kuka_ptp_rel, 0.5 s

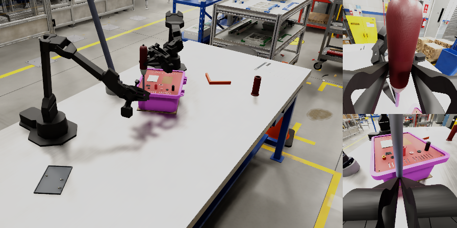R joints 33 6 124 79 56 59, 298 -123 130, -16 86 -49, 98 19 1, 1. L joints 52 30 65 75 58 95, 297 -109 284, -33 -91 -26, -94 34 1, 35. Camera 1162 -1195 852, -47 72 -52, 83 56 3

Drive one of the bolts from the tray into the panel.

R: PTP_REL {A1 -1.06, A2 -0.59, A3 0.48, A4 -0.93, A5 1.09, A6 0.22}
R: GRIP(0.0)
L: PTP_REL {A1 0.37, A2 0.00, A3 0.01, A4 -0.43, A5 -0.17, A6 -0.33}
L: GRIP(24.8)
